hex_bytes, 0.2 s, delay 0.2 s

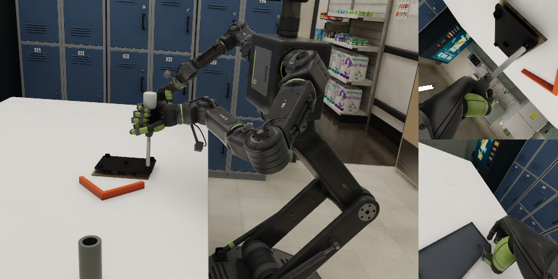R -183 467 1805, -15 98 -10, -71 -4 70, 0, tips 17 36 106, 19 59 108, 7 44 74, -10 40 66, -21 39 59. L -196 337 1085, -74 5 -67, 66 -17 -73, 0, tips 35 -63 103, 20 -37 69, 6 -36 69, -9 -31 66, -21 -29 64. Base. Camera 507, 2 31 95, 100 -7 0

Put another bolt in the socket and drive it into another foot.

800800800800800800FE48008008008008008008008008008008008008008008008007E7800800800800FFF800800800800800800800800800800800800800800800800800800
